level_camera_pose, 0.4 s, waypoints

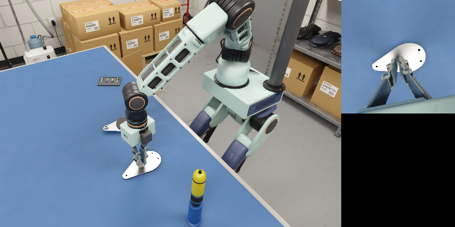R -99 722 602, 0 100 0, 73 0 68, 7. Camera 752, 1 64 77, 100 -1 0
R475681401500600500573500568007

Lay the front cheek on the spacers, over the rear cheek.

R475673401500600501575500566000
